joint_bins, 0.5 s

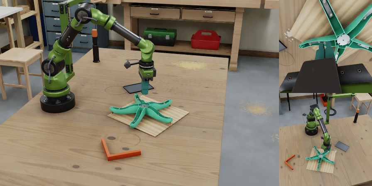R joints 1 30 12 95 -25 69 -33, 432 61 101, -5 0 -100, 45 -90 -2, 6. Camera 789 -1380 809, -23 87 -44, 97 25 -1

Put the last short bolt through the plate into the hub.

173 123 149 148 155 75 53 1
